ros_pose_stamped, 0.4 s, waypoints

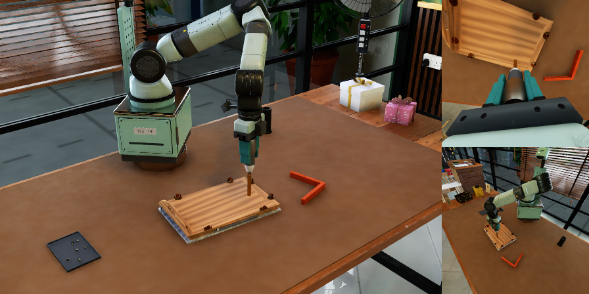R 358 -302 191, 0 0 -100, 40 92 0, 37. Camera 485 -1601 875, -14 88 -45, 99 15 -2
pose: {position: {x: 0.3578, y: -0.3018, z: 0.1911}, orientation: {x: -0.203, y: -0.979, z: -0.001, w: 0.002}}
gripper: {position: 0.0371}

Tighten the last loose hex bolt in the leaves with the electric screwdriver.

pose: {position: {x: 0.3987, y: -0.3028, z: 0.1886}, orientation: {x: -0.329, y: -0.944, z: -0.001, w: 0.003}}
gripper: {position: 0.0001}
